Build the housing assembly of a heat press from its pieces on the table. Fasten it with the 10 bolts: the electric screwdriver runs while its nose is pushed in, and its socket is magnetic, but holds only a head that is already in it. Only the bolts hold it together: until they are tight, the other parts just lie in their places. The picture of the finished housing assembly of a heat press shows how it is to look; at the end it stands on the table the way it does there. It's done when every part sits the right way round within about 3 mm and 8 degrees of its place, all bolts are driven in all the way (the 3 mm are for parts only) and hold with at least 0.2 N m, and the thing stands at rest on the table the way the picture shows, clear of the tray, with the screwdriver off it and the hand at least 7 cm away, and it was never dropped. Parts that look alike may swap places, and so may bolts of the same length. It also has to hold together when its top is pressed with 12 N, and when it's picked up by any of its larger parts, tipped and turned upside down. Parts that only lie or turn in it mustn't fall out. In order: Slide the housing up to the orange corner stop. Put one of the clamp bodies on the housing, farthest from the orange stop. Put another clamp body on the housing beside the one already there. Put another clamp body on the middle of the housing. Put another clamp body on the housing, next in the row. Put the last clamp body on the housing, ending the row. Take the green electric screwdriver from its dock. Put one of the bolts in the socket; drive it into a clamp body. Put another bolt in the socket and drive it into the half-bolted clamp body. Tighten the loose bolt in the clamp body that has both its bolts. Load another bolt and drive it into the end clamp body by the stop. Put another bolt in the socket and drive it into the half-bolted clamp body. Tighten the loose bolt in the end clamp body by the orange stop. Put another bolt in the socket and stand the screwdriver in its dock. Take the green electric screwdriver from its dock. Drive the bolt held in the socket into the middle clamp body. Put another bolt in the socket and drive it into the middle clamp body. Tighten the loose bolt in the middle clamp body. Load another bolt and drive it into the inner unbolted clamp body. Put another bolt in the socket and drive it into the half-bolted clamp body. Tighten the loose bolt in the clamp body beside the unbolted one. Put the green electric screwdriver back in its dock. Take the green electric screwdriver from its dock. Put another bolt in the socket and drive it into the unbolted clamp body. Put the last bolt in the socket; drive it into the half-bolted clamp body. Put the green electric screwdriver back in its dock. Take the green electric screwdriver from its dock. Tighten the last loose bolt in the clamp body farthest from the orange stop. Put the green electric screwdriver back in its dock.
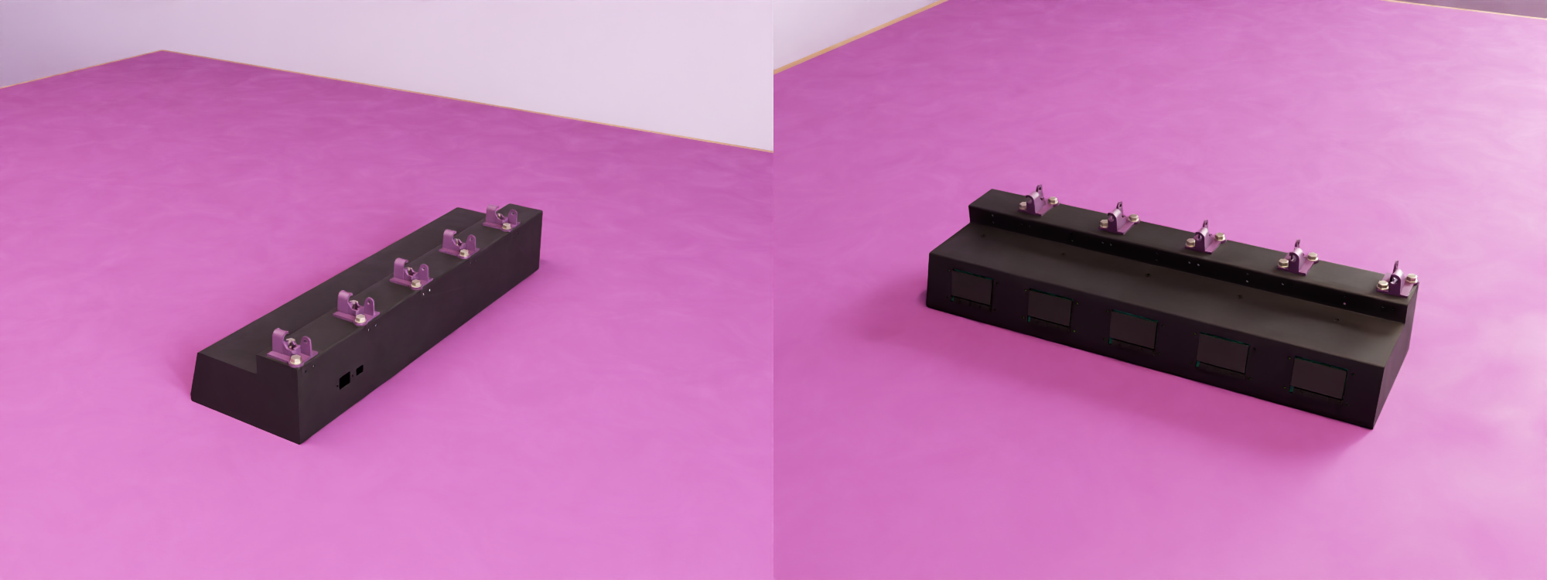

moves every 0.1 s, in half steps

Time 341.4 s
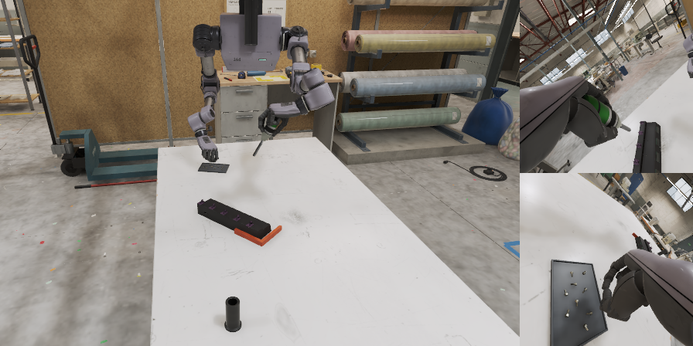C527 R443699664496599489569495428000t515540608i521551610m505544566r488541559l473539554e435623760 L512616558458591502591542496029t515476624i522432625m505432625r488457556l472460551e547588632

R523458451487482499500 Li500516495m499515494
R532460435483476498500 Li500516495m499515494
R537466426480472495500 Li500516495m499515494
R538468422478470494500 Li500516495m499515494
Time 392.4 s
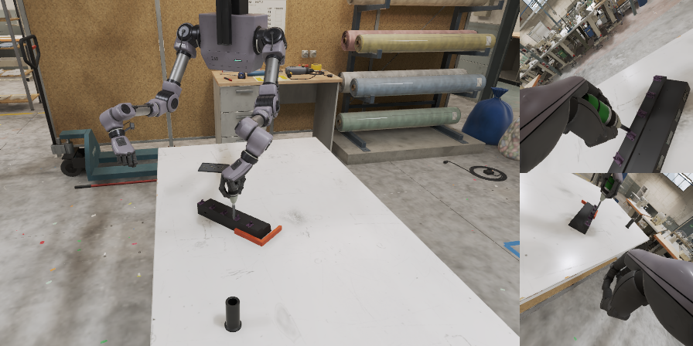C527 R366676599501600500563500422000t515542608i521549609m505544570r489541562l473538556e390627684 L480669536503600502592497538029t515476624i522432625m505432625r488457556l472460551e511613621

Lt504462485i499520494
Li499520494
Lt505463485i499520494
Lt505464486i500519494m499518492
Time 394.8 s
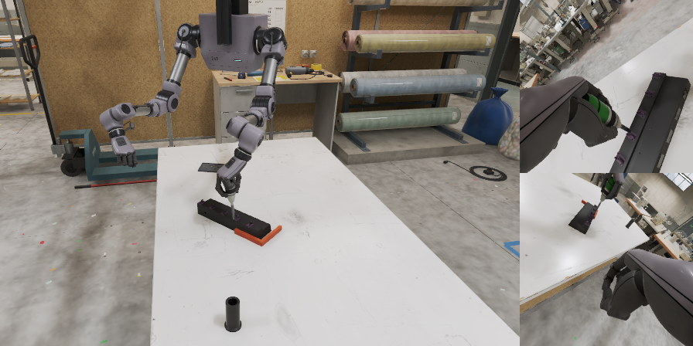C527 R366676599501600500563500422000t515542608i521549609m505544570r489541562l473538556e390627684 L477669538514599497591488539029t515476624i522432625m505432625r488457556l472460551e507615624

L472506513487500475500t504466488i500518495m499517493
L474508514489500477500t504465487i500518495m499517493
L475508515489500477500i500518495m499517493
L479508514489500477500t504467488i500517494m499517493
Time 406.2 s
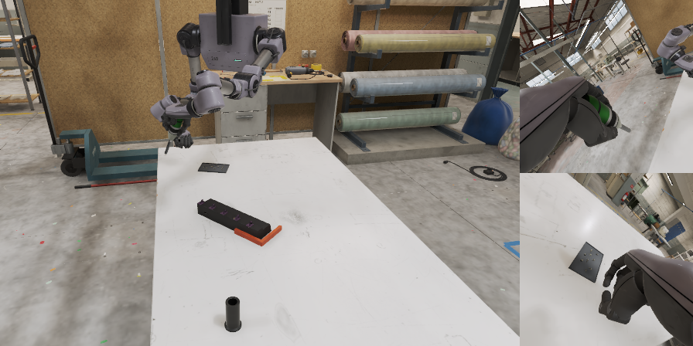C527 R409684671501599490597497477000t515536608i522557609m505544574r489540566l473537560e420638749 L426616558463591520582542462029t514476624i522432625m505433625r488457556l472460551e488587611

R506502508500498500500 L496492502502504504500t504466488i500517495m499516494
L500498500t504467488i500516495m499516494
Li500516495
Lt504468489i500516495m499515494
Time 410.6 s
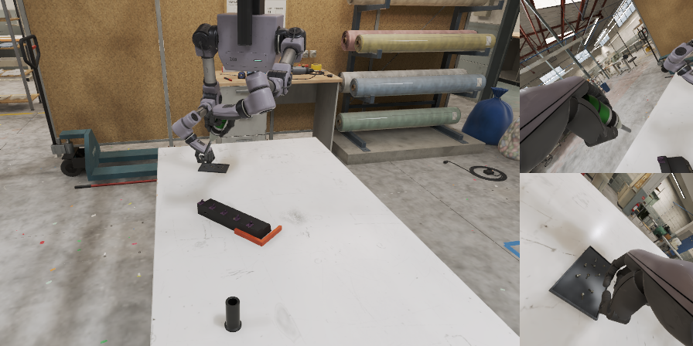C527 R436703666503599490599496489000t515536608i522557609m505544574r489540566l473537560e439638742 L465616554460590517585544471029t515476624i522432625m505433626r488457556l472460551e521585614

Lt503471490i500514496m499514494
R499500499500498500500 Lt503471491i500514496m499513495
Li500514496m499513495
Lt504468489i500515496m499515494
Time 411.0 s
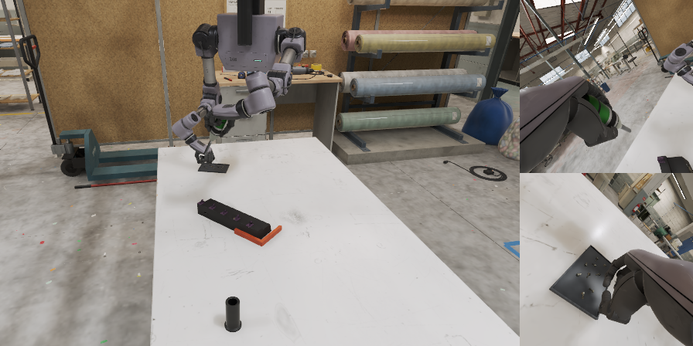C527 R436703666503599490599496490000t515536608i522557609m505544574r489540566l473537560e438638742 L465616554460590517585544471029t515476624i522432625m505433626r488457556l472460551e521585614

Lt503469489i500515495m499514494
Lt503470490i500514496m499514495
Lt503468489i500515495m499515494
Lt504466487i500516495m499515493
Lt504466488i500516495m499515493
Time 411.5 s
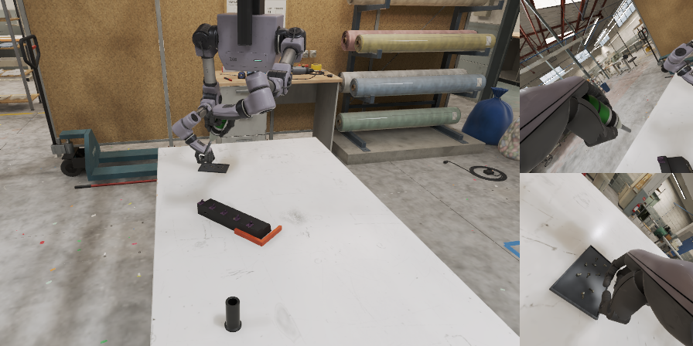C527 R436703666503599490599496490000t515536608i522557609m505544574r489540566l473537560e438638742 L465616554460590517585544471029t514476624i522432625m505433625r488457556l472460551e521585614

Li500516495m499516493
Lt504465487i500517495
Lt504466488i500516495m499515494
Lt504467488i500515495m499515494
Lt504468489i500515496m499514494
R501502501 Lt504469489i500515495m499514494
R503506506 Li500514496m499514494
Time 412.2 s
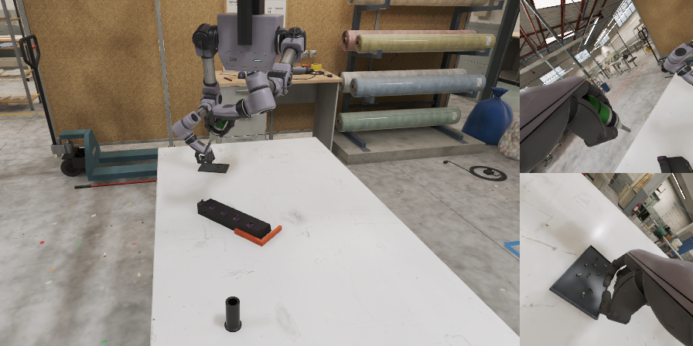C527 R436704666503599490599496490000t515536608i522557609m505544574r489540566l473537560e439638742 L465616554460590517585544471029t514476624i522432625m505433625r488457556l472460551e521585614

R503514511 Li500514496m499514495
R502520515 Li500514496m499514495
R501522514 Li500514496m499514495
R502520510 Li500514496m499514494
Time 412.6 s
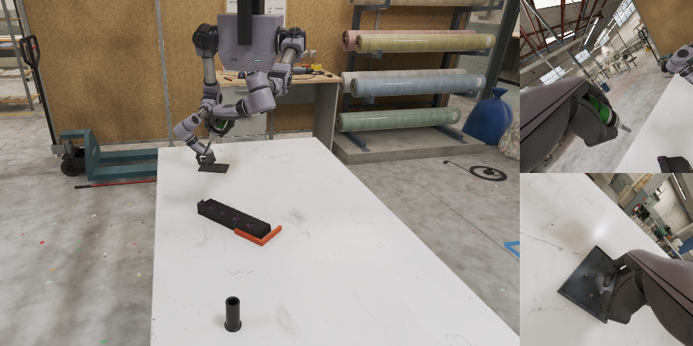C527 R437707669503599490599496490000t515536608i522557609m505544574r489540566l473537560e439638743 L465616554460590517585544471029t515476624i522432625m505433625r488457556l472460551e521585614

R502516504 Lt504470490i500514496m499514494
R500512500 Li500514496m499514494
R500506497 Li500514496m499514495
R500502497 Li500514496m499513495
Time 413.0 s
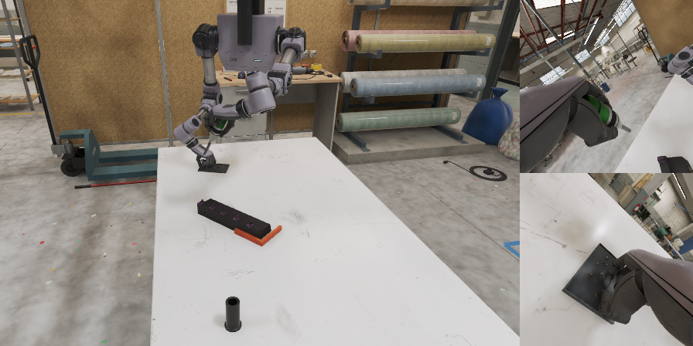C527 R437710669503599490599496490000t515536608i522557609m505544574r489540566l473537560e439638743 L465616554460590517585544471029t515476624i522432625m505433625r488457556l472460551e521585614

Li500514496m499513495
Li500514496m499514495
Lt503470490i500514496m499514495
Li500514496m499513495
Li500514496m499513494
Lt503471490i500514496m499513494
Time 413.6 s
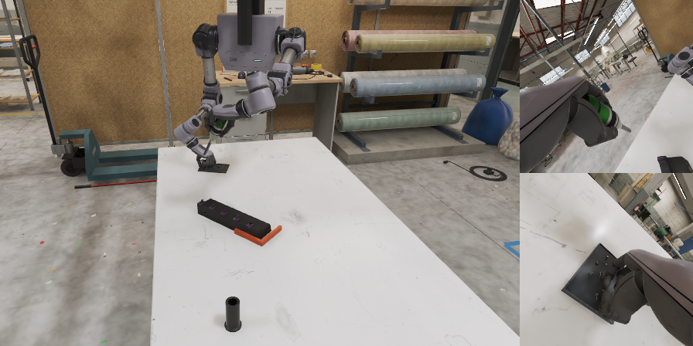C527 R437710669503599490599496490000t515536608i522557609m505544574r489540566l473537560e439638743 L465616554460590517585544471029t515476624i522432625m505433625r488457556l472460551e521585614

Li500514496m499513494
R500502500 Lt503470490i500514496m499513495
Lt504466487i500516495m499515494
R500502500 Lt504465487i500517495m499516494
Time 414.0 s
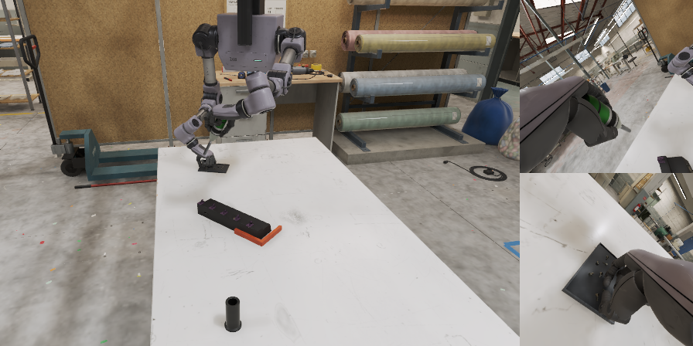C527 R437710669503599490599496490000t515536608i522557609m505544574r489540566l473537560e439638743 L465616554460590517585544471029t515476624i522432625m505433625r488457556l472460551e521585614

R499502499 Lt504466487i500516495m499516494
R499504499 Lt504467488i500516495m499515494
R499504499 Lt504468489i500516496m499515494
R499504501 Lt503469489i500515496m499515494
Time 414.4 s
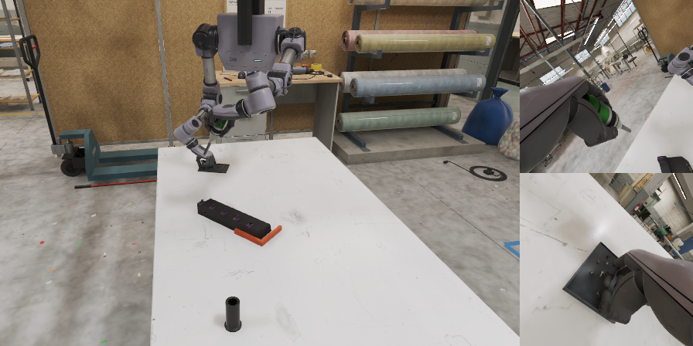C527 R437711669503599490599496490000t515536608i522557609m505544574r489540566l473537560e439638743 L465616554460590517585544471029t515476624i522432626m505433625r488457556l472460551e521585614

Li500515495m499514494
Rt500500501i500501501 Lt503471490i500514495m499514494
R500500500 Lt503472491i500514496m499513495
Li500513496m499513495
Li500513497m499513495
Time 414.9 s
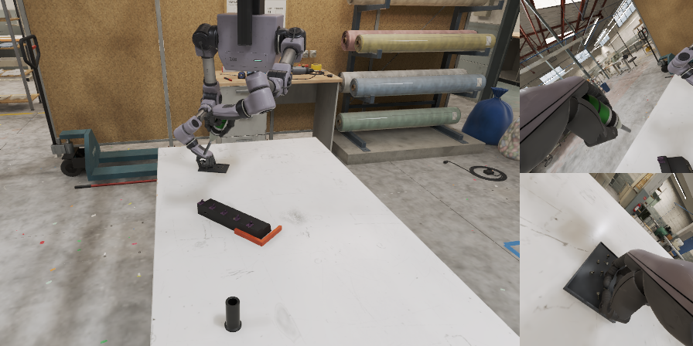C527 R437711669503599490599496490000t515536608i522557609m505544574r489540566l473537560e439638743 L465616554460590517585544471029t514476624i522432625m505433625r488457556l472460551e521585614

Li500514497m499513495
Rt501499501 Lt504472491i500514496m499513495
Li500514496m499513495
Li500513496m499513495
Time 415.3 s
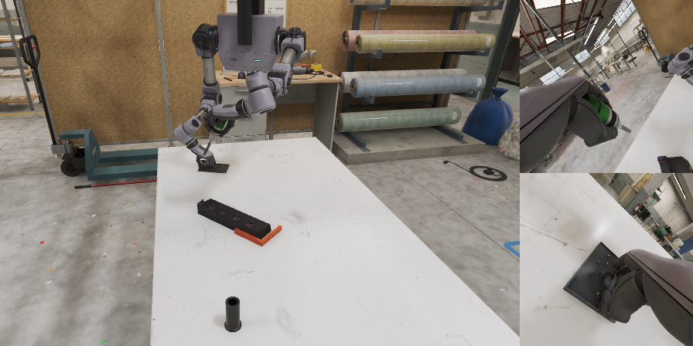C527 R437711669503599490599496490000t516536608i522557610m505544574r489540566l473537560e439638743 L465616554460590517585544471029t515476624i522432626m505433625r488457556l472460551e521585614

Rt500498501 Lt503471491i500514496m499513495
Lt503470489i500515495m499514494
Lt503469489i500515495m499514494
R501502501t500500501i500499500 Li500515495m499514494
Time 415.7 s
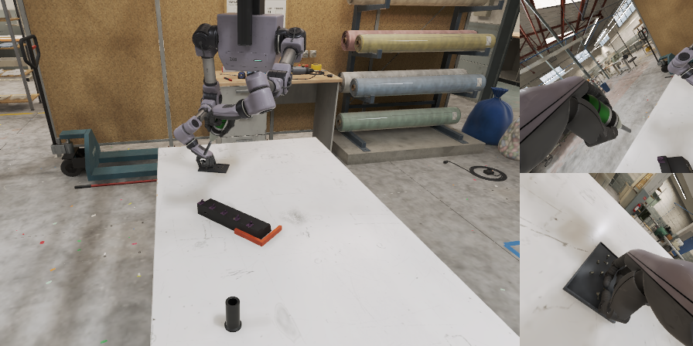C527 R437711669503599490599496490000t516536608i522557610m505544574r489540566l473537560e439638743 L465616554460590517585544471029t515476624i522432625m505433625r488457556l472460551e521585614

Rt500504500i500495500 Lt504465487i500517495m499516493
Lt504463486i500518495m499517493
Rt500504500i500495500 Lt504463485i500518494
R500502500t500503500i500497500 Lt504464486i500518495m499517493
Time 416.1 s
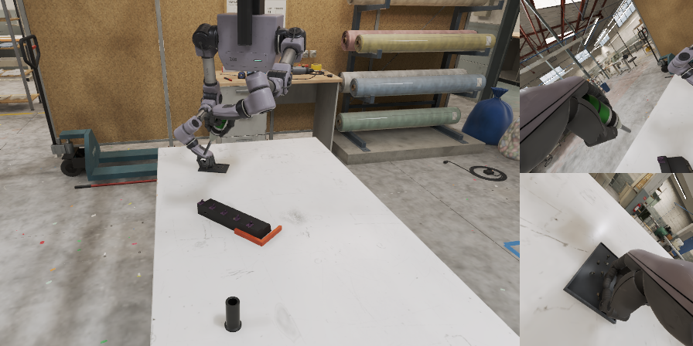C527 R437711669503599490599496490000t516540608i521552609m505544574r489540566l473537560e439638743 L465616554460590517585544471029t514476624i522432625m505433625r488457556l472460551e521585614

Rt500499500i500499500 Lt505466487i500516495m499516493
Rt500501499i500498499m500500498r500500499l500500499 Lt505468488i500516495
Rm500500497r500500497l500500498 Lt504470490i500514496m499514495
Rm500500497l500500497 Lt503471491i500514496m499513495
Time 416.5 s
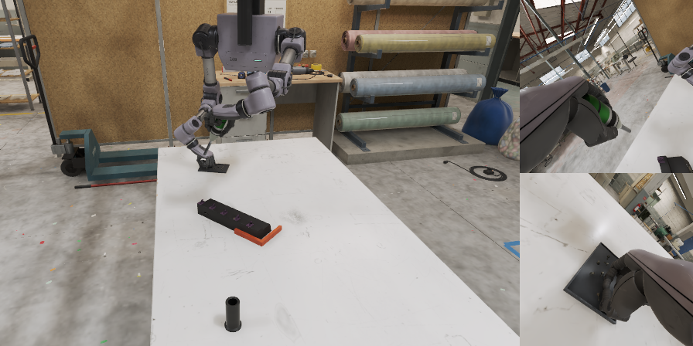C527 R437711669503599490599496490000t515540608i521551609m505544573r489540565l473537559e439638743 L465616554460590517585544471029t515476624i522432625m505433625r488457556l472460551e521585614

Rm500500497r500500497 Lt503472491i500514496m499513495
Rt501503499i500497498m500500497r500501497l500501498 Lt503473491i500513496m499513495
R499498499i500496498m500500497l500501498 Li500513496m499512495
R499494499m500500497r500501498 Lt503472491i500513496m499513495
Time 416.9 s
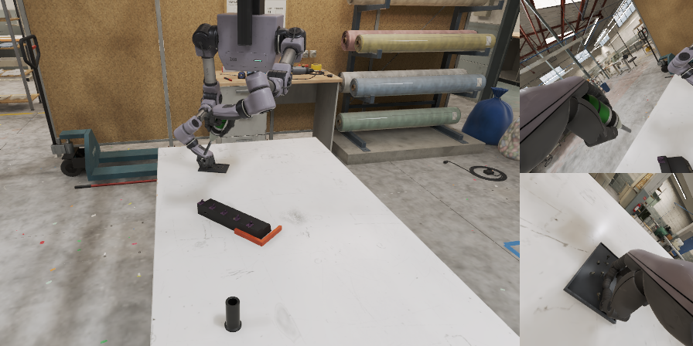C527 R437711669503600490599496490000t515540608i521551609m505544568r489541561l473538555e439638743 L465616554460590517585544471029t515476624i522432625m505433625r488457556l472460551e521585614

R499490499r500501498l500501498 Lt504467488i500516495m499515493
R501486499t501505498m500500498 Lt504465487i500517495m499517493
R501480499i500495497m500501498r500501498l500501498 Li500517495m499517493
R501478499t501504499i500496498m500501498r500501498l500501498 Li500517494m499516493
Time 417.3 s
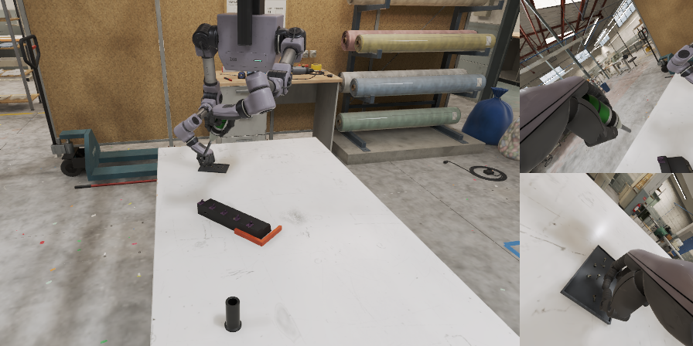C527 R437707669503599490599496490000t515540608i521551609m505544566r488542559l472539553e439638744 L465616554460590517585544471029t515476624i522432625m505433625r488457556l472460551e521585614

R500478497m500500499r500500499l500500499 Li500517495m499516493
R500482497t501503498 Li500517495m499516493
R500486500m500499501r500499501 Lt504467488i500516496m499515494
R499492501l500500501 Lt504468488i500516495m499515494
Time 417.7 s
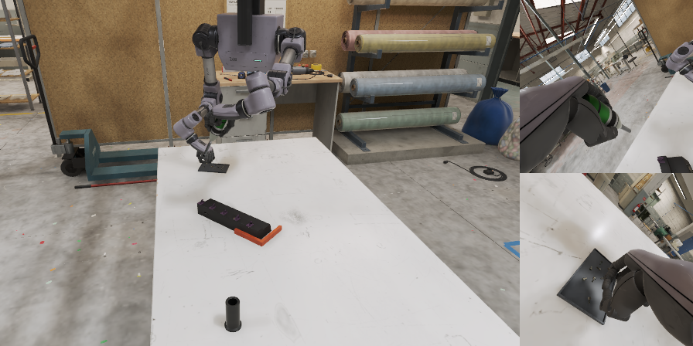C527 R437704669503599490599497490000t515540608i521551610m505544566r488542558l472539553e439637745 L465616554460590517585544471029t515476624i522432626m505433625r488457556l472460551e521585614

Rt501504498 Lt504469489i500515495m499514494
Lt503470490i500514496m499514495
R501500499 Li500514496m499514495
Li500514496m499514495
Li500514496m499514494
Lt504471490i500514496m499514494
